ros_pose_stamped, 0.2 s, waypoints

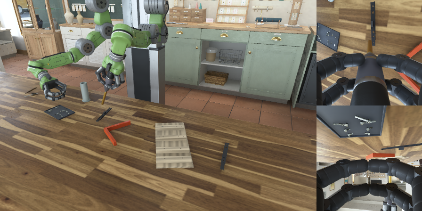R 516 -167 86, 22 85 -49, -97 26 1, 0, tips 18 -7 129, 18 6 128, -18 7 129, -18 -7 129. L 511 155 208, -7 -45 -89, -8 89 -44, 13, tips 18 15 129, 18 -13 130, -18 -12 130, -18 13 130. Base. Camera 1277 778 589, -80 -39 -46, -43 90 -1
right_pose: {position: {x: 0.5162, y: -0.1671, z: 0.0860}, orientation: {x: -0.522, y: 0.686, z: 0.312, w: 0.400}}
right_gripper: {position: 0.0000}
right_thumb: {thumb_x: 0.0184, thumb_y: -0.0073, thumb_z: 0.1290}
right_index: {index_x: 0.0184, index_y: 0.0056, index_z: 0.1284}
right_middle: {middle_x: -0.0184, middle_y: 0.0069, middle_z: 0.1292}
right_ring: {ring_x: -0.0184, ring_y: -0.0072, ring_z: 0.1292}
left_pose: {position: {x: 0.5107, y: 0.1546, z: 0.2078}, orientation: {x: 0.029, y: -0.972, z: 0.230, w: 0.044}}
left_gripper: {position: 0.0125}
left_thumb: {thumb_x: 0.0183, thumb_y: 0.0154, thumb_z: 0.1294}
left_index: {index_x: 0.0184, index_y: -0.0132, index_z: 0.1296}
left_middle: {middle_x: -0.0184, middle_y: -0.0122, middle_z: 0.1298}
left_ring: {ring_x: -0.0184, ring_y: 0.0133, ring_z: 0.1298}
base: {forward: 0.0000, left: 0.0000, turn_left: 0.000}

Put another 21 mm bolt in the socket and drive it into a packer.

right_pose: {position: {x: 0.5172, y: -0.1669, z: 0.0877}, orientation: {x: -0.524, y: 0.681, z: 0.312, w: 0.406}}
right_thumb: {thumb_x: 0.0184, thumb_y: -0.0057, thumb_z: 0.1278}
right_index: {index_x: 0.0184, index_y: 0.0038, index_z: 0.1279}
right_middle: {middle_x: -0.0184, middle_y: 0.0031, middle_z: 0.1272}
right_ring: {ring_x: -0.0184, ring_y: -0.0037, ring_z: 0.1276}
left_pose: {position: {x: 0.5163, y: 0.1021, z: 0.2172}, orientation: {x: 0.039, y: -0.971, z: 0.232, w: 0.048}}
left_gripper: {position: 0.0000}
left_thumb: {thumb_x: 0.0182, thumb_y: 0.0096, thumb_z: 0.1256}
left_index: {index_x: 0.0214, index_y: -0.0052, index_z: 0.1246}
left_middle: {middle_x: -0.0154, middle_y: -0.0042, middle_z: 0.1248}
left_ring: {ring_x: -0.0154, ring_y: 0.0035, ring_z: 0.1239}
base: {forward: 0.0001, left: 0.0000, turn_left: 0.000}
